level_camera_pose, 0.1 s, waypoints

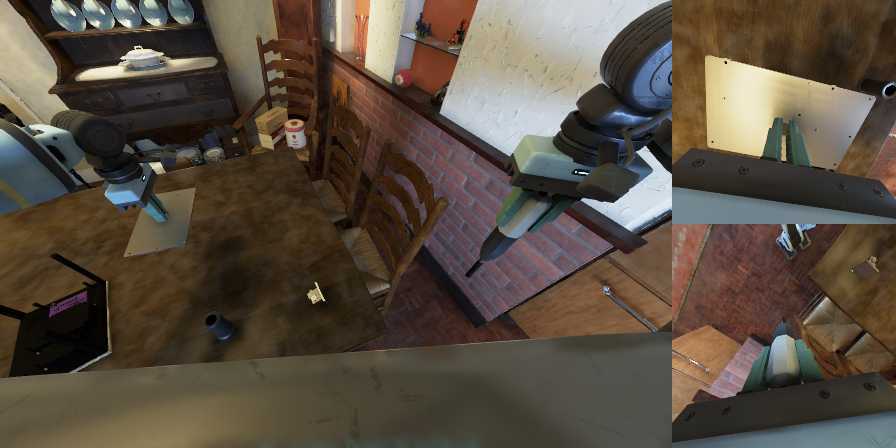R 281 261 226, 0 100 -1, -96 0 30, 33. L -432 406 372, -1 100 0, 27 0 -96, 7. Base. Camera 633, 0 77 64, 100 0 0
R570565307500600499404500530033 L392602343499600500527500404007 B500500500

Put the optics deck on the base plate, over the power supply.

R570565306501600500404501529022 L392602343500600500527500404000 B493539559
